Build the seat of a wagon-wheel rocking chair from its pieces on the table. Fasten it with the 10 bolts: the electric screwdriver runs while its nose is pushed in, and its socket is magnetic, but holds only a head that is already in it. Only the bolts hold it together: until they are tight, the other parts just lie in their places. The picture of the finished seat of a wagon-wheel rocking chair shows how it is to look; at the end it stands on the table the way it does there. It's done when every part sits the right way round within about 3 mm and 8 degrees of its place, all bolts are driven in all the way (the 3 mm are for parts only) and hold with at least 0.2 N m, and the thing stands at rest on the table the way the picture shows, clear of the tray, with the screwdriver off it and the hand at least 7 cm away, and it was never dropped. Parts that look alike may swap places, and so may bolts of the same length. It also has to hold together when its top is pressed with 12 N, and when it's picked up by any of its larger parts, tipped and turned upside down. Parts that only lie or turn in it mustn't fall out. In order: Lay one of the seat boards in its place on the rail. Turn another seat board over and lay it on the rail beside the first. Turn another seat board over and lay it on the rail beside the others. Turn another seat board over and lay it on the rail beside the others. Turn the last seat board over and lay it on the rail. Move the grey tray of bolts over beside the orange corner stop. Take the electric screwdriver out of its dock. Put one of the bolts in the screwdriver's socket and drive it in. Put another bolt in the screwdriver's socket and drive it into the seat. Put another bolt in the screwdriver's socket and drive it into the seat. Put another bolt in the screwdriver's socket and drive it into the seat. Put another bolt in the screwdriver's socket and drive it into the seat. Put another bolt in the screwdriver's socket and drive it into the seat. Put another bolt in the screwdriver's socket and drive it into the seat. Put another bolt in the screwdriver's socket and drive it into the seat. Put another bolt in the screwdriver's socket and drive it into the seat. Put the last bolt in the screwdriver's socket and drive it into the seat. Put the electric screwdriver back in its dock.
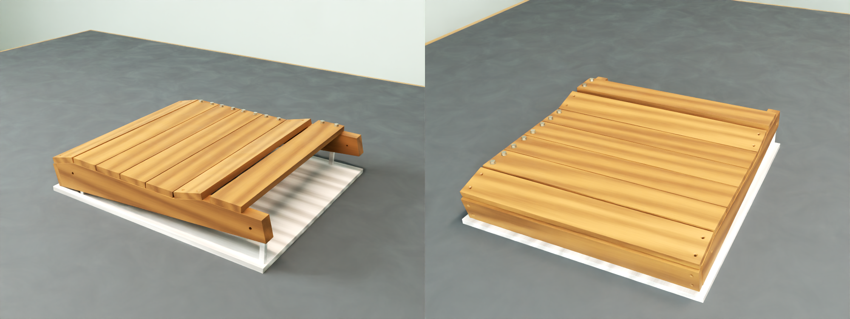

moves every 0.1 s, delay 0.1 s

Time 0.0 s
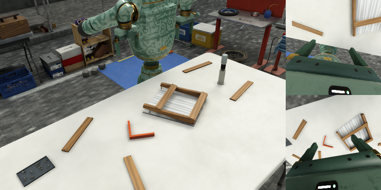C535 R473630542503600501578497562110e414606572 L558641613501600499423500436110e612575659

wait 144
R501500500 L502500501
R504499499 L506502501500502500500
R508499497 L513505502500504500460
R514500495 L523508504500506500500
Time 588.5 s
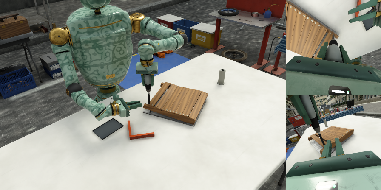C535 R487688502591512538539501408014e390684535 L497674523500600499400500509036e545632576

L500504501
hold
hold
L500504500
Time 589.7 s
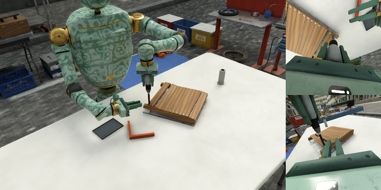C535 R487688502591512538539501408014e390684535 L497674523500600499400500509036e545632576

hold
L500504501
hold
L500504500
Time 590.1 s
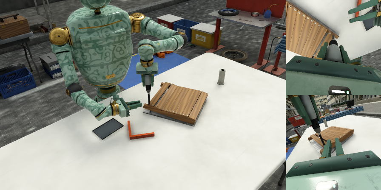C535 R487688502591512538539501408014e390684535 L497674523500600499400500509036e545632576

hold
hold
hold
L500504500
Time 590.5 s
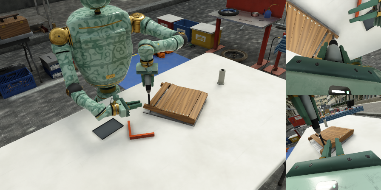C535 R487688502591512538539501408014e390684535 L497675523500600499400500509036e545632576

hold
hold
hold
hold
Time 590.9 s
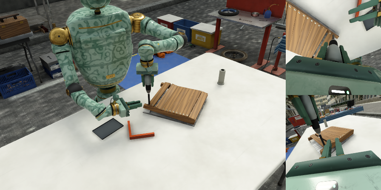C535 R487688502591512538539501408014e390684535 L497675523500600499400500509036e545632576

hold
hold
hold
hold
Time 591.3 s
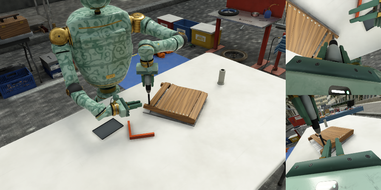C535 R487688502591512538539501408014e390684535 L497675523500600499400500508036e545632576

hold
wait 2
L500502500
L500499500
L500498500
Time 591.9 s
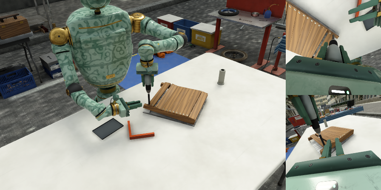C535 R487688502591512538539501408014e390684535 L497674523500600499400500509036e545632576

L500498500
L500498500
L500497501
L499497501
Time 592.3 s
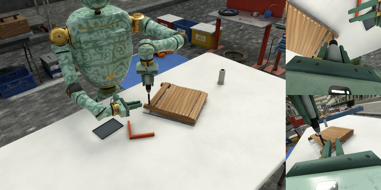C535 R487688502591512538539502408014e390684535 L498674523500600499400500509036e545632576

L498497500
L499496499
L500496499
L501496501
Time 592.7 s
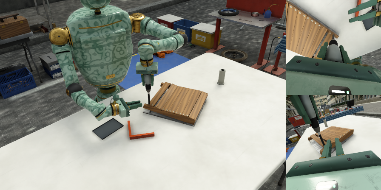C535 R487688502591512538539501408014e390684535 L497673523500600499400500509036e545631576

hold
hold
L499498500
hold
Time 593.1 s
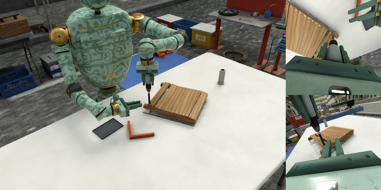C535 R487688502591512538539501408014e390684535 L498673523500600498400500509036e546631576

hold
L499499501
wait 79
L500497500
L500493500
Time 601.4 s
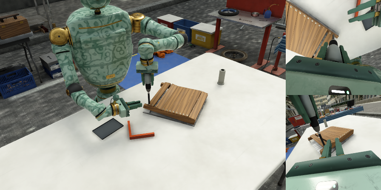C535 R487688502591512538539502408014e390684535 L497673523500600498400500509036e546631576

L501488502
L505484505e504493504
L512483509
L521484514
